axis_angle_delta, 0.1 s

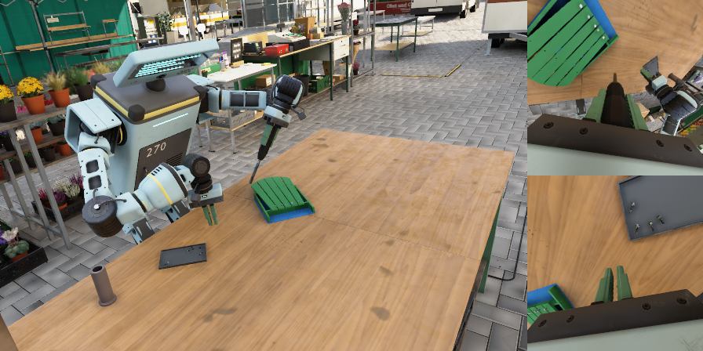R 445 -133 824, 10 6 -99, -73 -68 -11, 8. L 501 134 1021, -22 -47 -86, 5 -88 47, 33. Base. Camera 1285 -902 1484, -56 72 -41, 81 58 -9

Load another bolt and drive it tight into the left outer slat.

right position: -0.5 -4.0 -0.5; rotation: -0.15 0.35 -0.93 11.3; gripper: 0.9
left position: 0.0 0.0 0.1; gripper: 0.0
base: 0.0 0.0 0.0
